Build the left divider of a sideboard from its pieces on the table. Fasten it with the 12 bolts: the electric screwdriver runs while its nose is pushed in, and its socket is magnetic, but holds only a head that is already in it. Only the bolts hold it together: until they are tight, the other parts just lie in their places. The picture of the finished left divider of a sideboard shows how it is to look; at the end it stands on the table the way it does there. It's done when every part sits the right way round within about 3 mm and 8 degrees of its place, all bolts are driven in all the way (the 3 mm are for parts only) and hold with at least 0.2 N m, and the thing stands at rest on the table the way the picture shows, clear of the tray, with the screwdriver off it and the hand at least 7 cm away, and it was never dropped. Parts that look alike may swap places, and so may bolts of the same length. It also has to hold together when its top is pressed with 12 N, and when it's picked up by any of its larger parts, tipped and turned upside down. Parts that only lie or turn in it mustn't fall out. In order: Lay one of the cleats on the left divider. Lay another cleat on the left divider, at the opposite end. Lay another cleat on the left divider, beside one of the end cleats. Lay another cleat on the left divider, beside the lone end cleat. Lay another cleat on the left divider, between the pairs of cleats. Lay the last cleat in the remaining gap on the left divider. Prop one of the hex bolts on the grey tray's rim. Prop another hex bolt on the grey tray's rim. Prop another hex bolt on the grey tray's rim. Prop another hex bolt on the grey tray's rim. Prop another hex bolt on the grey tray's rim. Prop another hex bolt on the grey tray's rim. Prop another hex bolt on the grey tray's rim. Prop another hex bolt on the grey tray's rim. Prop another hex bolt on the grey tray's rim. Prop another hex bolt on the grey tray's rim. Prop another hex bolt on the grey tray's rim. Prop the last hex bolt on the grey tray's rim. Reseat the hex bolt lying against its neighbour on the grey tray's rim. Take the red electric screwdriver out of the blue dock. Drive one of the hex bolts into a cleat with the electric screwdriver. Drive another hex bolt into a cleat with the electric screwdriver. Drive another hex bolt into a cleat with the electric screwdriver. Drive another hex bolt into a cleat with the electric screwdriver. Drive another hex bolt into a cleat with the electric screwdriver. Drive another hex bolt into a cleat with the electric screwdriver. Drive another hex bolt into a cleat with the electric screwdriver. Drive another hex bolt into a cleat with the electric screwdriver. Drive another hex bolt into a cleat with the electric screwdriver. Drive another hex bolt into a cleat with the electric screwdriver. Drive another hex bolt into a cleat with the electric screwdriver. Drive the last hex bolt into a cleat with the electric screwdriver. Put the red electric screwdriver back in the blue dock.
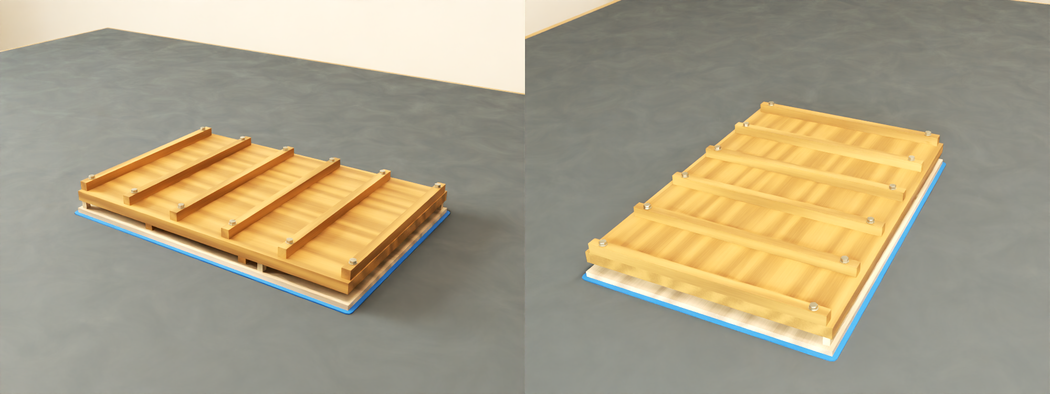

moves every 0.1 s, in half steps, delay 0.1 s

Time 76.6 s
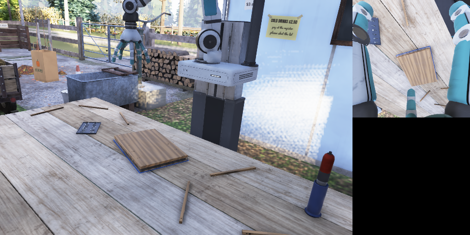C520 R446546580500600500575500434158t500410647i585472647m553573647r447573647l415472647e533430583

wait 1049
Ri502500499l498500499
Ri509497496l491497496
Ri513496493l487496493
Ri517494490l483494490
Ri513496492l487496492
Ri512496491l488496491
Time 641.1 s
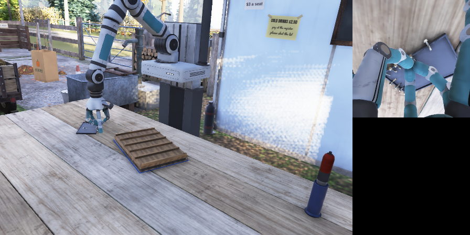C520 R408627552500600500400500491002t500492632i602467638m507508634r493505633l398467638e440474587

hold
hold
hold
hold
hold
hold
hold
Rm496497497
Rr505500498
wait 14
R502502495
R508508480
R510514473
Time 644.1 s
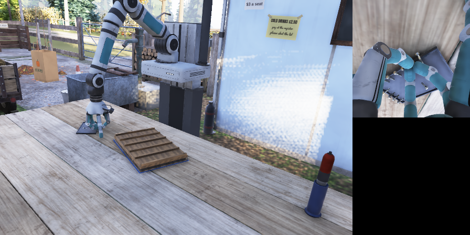C520 R409631547500600500400500490002t500492632i602467638m507508634r494505633l398467638e441478583

R501504504t500501500
hold
hold
Rt500501499
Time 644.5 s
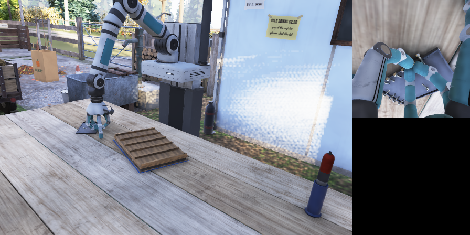C520 R409632547499600500400499491002t500492633i602467638m507508634r494505633l398467638e440479582

hold
hold
hold
Rm497498499r503500499
Rt500501500m499500500r501500500
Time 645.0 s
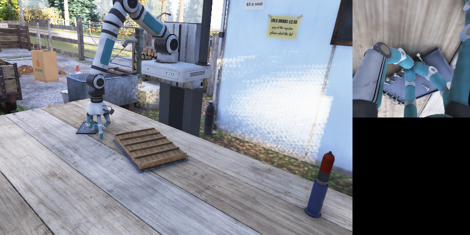C520 R409632547499600500400499491002t500492633i602467638m507508634r494505633l398467638e440479582

Rt500499500m500501500r500501500
Rm501501500r499501500
Rt500498500r499502500
R501500502t500498500m501502500r499502500
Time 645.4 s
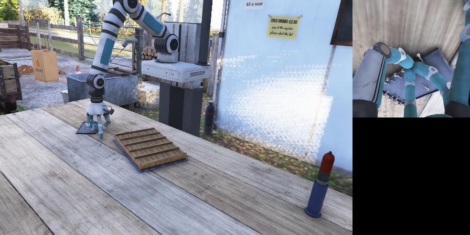C520 R409632547499600500400499491003t500491633i602467638m507508633r493505633l398467638e440479582

Rt500495500m503505500r497505500
Rt500493500i505498496m505508500r495509500l495499496
Ri508498494m505508500r496510500l492498494
Ri509497493m504507500r498505500l491497493
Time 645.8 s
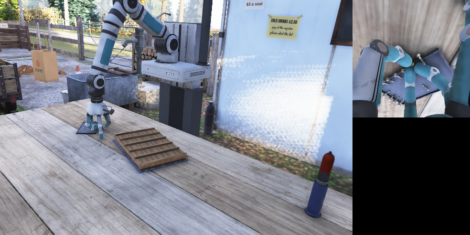C520 R409632548499600500400499491008t500488633i602467638m508510633r492508633l398467638e440479582

Ri507498494m500501500r500501500
Rm499498500r501499500l496499497
Ri502499498m498497500
Rl499500499
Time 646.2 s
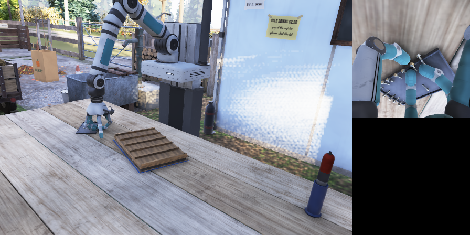C520 R409632547499600500400499491021t500483633i611464631m512517633r489514633l389464631e440479582

Ri501500499
Rl498499498
hold
hold
Rl499500499
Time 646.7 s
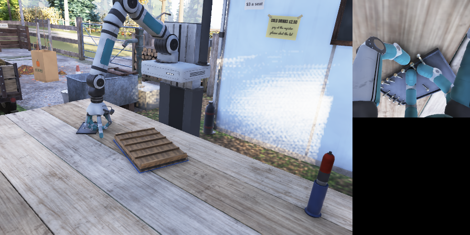C520 R409632547499600500400499491018t500483633i612464629m510514633r490514632l387463629e440479582

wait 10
R499498503
R499496503
R497494503
R490494501
R485496501
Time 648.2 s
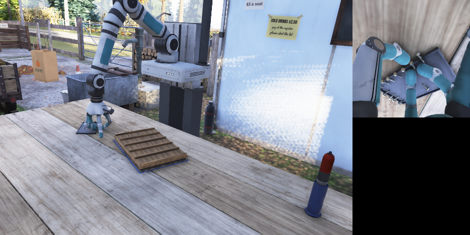C520 R409632548499600500400499491018t500483633i612464629m510514633r490514632l387464629e440478582

R490498501
R494500500
R496500499
R496498501
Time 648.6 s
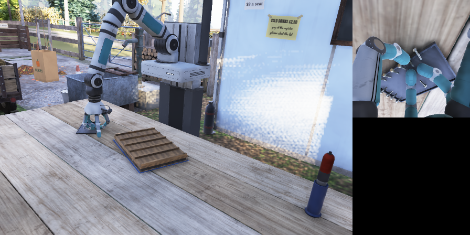C520 R407632547499600500400499491018t500483633i612464629m510514633r490514632l387464629e439479583

hold
hold
R503496503
R505494502
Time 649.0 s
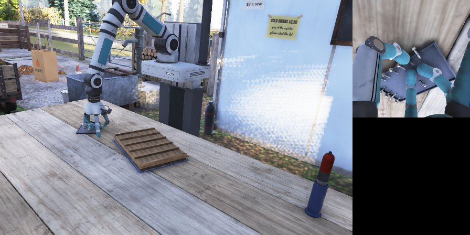C520 R406632547499600500400499491019t500482633i612464629m510514633r490514632l387464629e439479583

R505496502
hold
hold
hold
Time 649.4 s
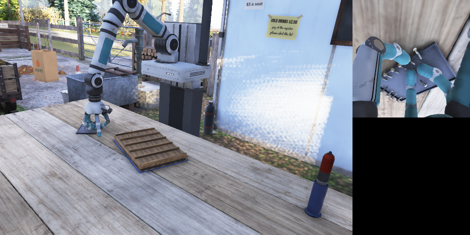C520 R407631547499600500400499491018t500483633i612464629m510514633r490514632l387464629e440479583

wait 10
Rt500499500r500501500
R501482502
R500460500500498500500
R496454499499480498500
R492460501501454497500
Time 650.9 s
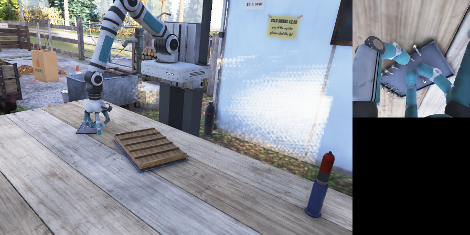C520 R407627547499600500400499491019t500482633i612464629m510514633r490514633l387464629e441476584

R487474498501432497500
R484490497501418497500
R484500497501412497500
R482504498501410497500
